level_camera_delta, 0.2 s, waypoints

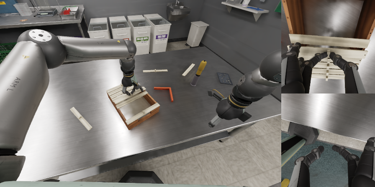R 329 453 229, 0 100 0, 83 0 55, 22, tips 0 -20 145, 23 101 130, 0 19 146, -23 102 129. L -67 539 482, 0 100 0, -83 0 -55, 2, tips 0 12 144, 23 -79 145, 0 -8 146, -23 -77 145. Base. Camera 646, 0 75 66, 100 0 0

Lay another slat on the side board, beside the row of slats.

R500500500500500500499t500500500i500501499m500500500r500500500 L500510499500500500498t500488495i500500500m500517491r500500500
